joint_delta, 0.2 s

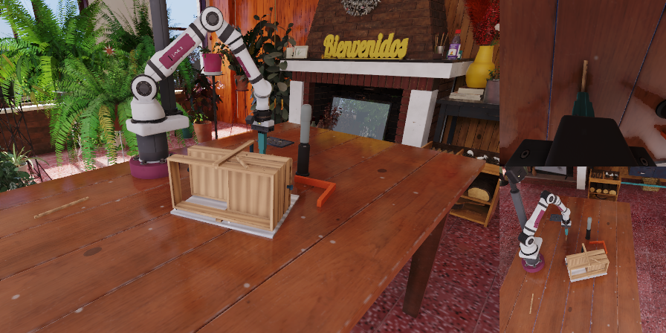R joints -59 43 106 -9 36 -45, 203 341 23, 0 0 -100, 100 9 0, 0. Camera 954 -446 395, -67 65 -36, 69 72 -1

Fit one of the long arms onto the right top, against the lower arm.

R497508502504491504500
